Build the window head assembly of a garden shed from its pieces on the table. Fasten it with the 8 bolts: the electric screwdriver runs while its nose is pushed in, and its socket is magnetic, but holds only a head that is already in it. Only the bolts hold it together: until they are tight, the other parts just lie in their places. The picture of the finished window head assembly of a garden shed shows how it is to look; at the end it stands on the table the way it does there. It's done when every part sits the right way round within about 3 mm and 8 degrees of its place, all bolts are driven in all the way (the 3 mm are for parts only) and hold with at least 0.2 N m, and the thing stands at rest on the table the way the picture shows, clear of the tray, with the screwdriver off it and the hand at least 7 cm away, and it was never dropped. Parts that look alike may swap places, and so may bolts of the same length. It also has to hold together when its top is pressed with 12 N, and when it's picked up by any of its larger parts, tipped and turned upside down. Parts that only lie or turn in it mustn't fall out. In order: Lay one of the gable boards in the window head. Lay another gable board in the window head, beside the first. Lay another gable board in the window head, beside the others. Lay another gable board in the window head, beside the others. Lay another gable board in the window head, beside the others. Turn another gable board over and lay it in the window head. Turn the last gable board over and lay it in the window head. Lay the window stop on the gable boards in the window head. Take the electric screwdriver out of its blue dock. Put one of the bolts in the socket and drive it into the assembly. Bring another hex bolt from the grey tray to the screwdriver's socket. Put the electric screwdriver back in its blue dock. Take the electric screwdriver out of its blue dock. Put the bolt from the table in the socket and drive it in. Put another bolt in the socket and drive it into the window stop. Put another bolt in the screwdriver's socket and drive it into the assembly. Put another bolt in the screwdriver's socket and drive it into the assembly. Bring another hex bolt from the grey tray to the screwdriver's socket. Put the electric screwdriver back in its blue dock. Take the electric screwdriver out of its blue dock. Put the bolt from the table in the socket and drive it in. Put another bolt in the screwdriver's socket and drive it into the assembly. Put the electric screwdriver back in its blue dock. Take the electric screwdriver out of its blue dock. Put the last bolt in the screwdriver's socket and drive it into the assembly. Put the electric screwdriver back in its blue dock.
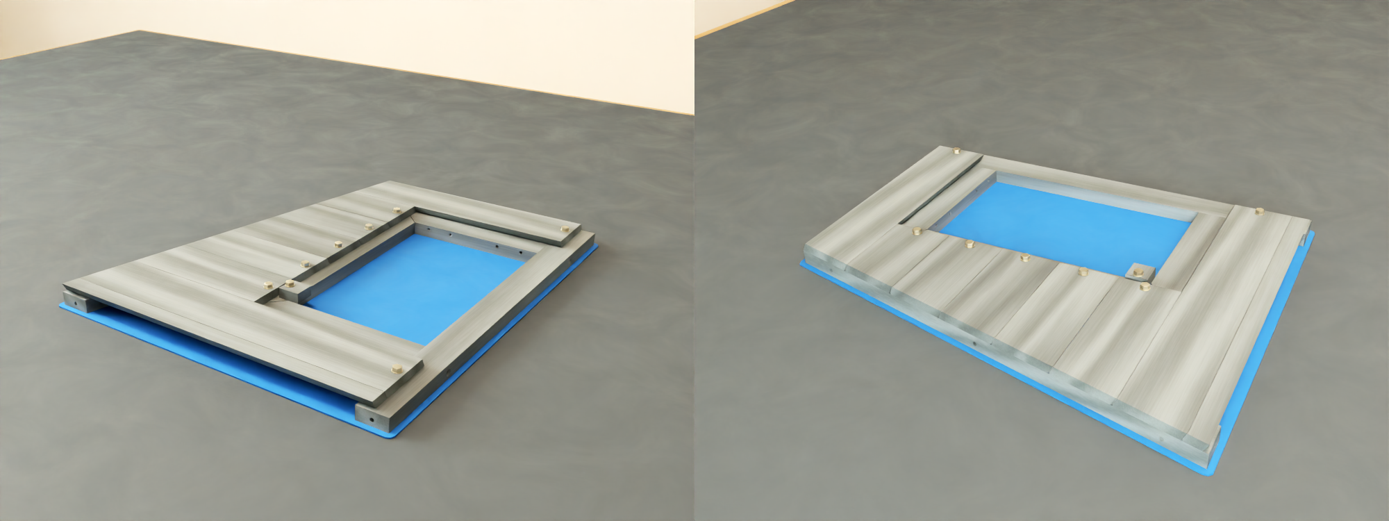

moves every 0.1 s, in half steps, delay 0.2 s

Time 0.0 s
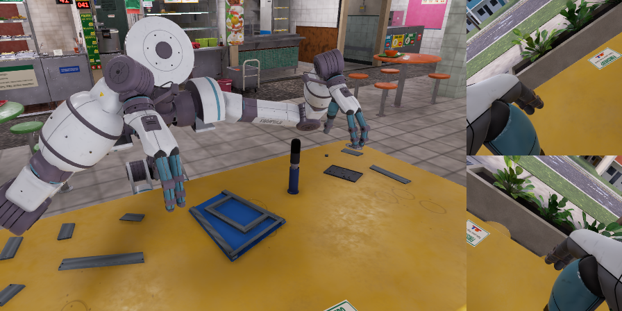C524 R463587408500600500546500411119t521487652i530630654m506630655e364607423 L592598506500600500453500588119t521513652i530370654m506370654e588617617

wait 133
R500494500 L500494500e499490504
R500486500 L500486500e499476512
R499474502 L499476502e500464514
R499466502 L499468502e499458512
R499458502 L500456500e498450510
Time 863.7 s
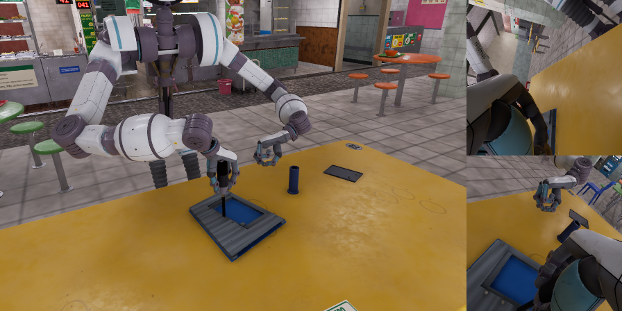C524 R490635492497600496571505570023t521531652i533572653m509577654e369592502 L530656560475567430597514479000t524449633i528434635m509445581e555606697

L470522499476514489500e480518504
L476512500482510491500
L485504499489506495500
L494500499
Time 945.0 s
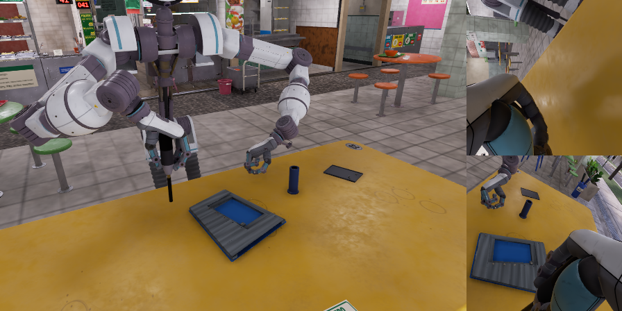C524 R452600465493600501596507526024t521531652i534572654m508577655e339580503 L522661559476561425594496466000t524450632i528434634m509445581e585565680

Le484528519
L500500500496500503500
Li500502499
Ri496481492 Lt500498499
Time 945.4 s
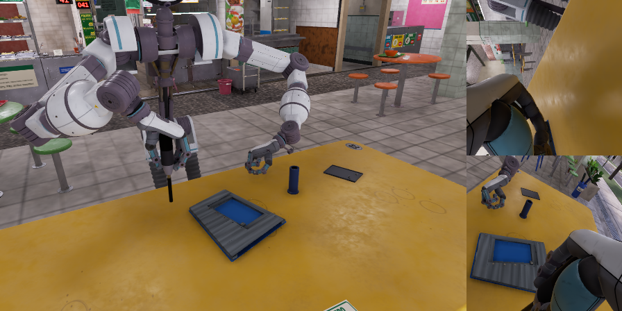C524 R452599465493600501596507526024t521531652i534572654m508577655e339579503 L522660559471554421594500466000t525450633i528434635m509445581e582570684

hold
hold
L499500502
hold
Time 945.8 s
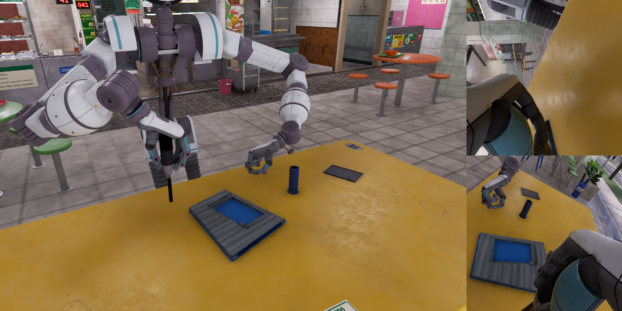C524 R452600465493600501596507526024t521531652i534572654m508577655e339580503 L522661559471554421594500466000t525450633i528434635m509445581e582570684

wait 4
R501498503
R504500506
R511500514501496498500
R521502525502490496500
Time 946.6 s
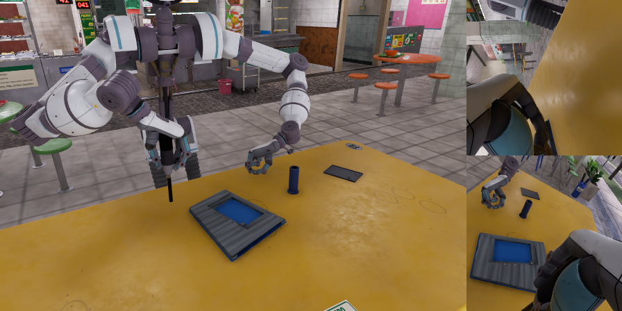C524 R452600465493600501596507526024t521531652i534572654m508577655e339580503 L522661559471554421594500466000t525450633i528434635m509445581e582570684

R533504542503486495500
R548506562505480494500
R557506576506476492500
R561506582507474490500e540524499
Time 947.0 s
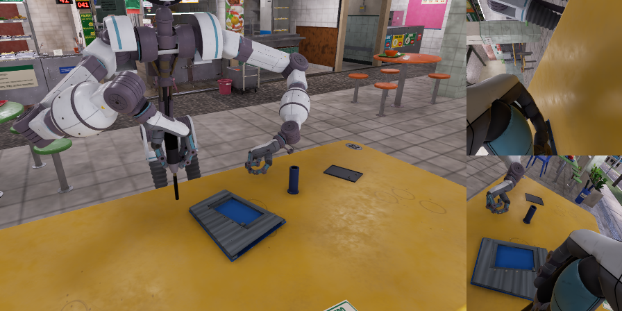C524 R460601474497600503593502536024t521531653i534572654m508577655e343583504 L522661559471554421594500466000t525450633i528434635m509445581e582570684

R561506582507474490500
R561506582506476492500
R561504582506476492500
R560506579506476492500
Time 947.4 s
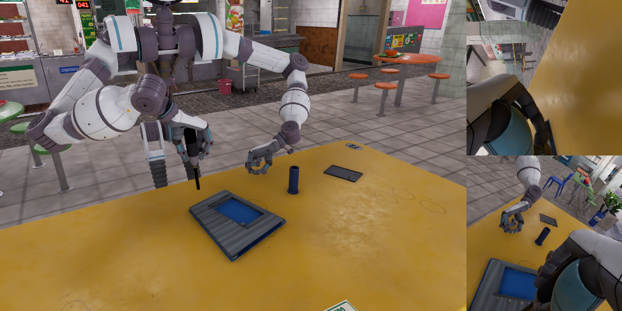C524 R473603492502600507585494553024t521531653i534572654m508577655e353589504 L522661559471554421594500466000t525450633i528434635m509445581e582570684

R559504576507476490500
R558502578507474490500
R558502578507474490500
R560504579506476492500
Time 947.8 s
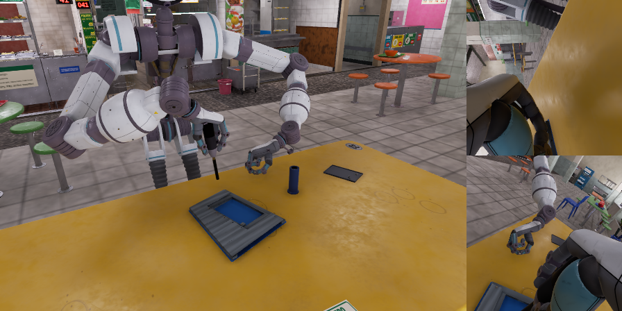C524 R485604507507599512574487566023t521531653i534572654m508577655e365595505 L522661559471554421594500466000t525450633i528434635m509445581e582570684

R563506578506476492500
R562508580507474490500e570520511
R559512576507472490500
R556516573507470490500
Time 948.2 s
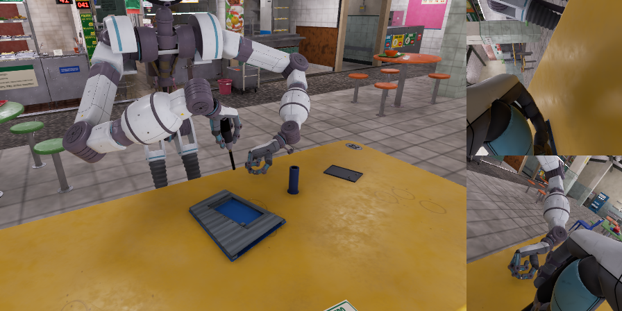C524 R498606525510598518559479578023t521531653i534572654m508577655e380600507 L522661559471554421594500466000t525450633i528434635m509445581e582570684

R553522565508472488500
R543532554507474490500
R531534541505480494500
R519530526502490496500
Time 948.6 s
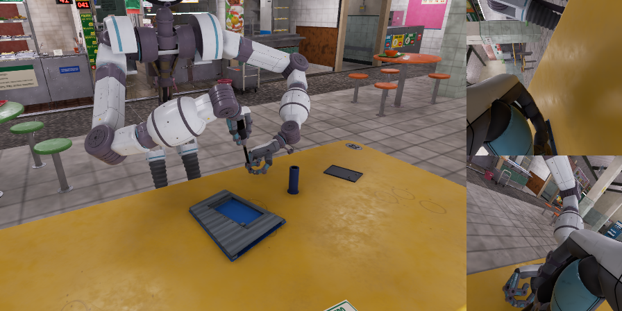C524 R510611540513596526539471587023t521531653i534572654m508577655e395605512 L522661559471554421594500466000t525450633i528434635m509445581e582570684

R507526514
R501518507
R499508502
R500500500
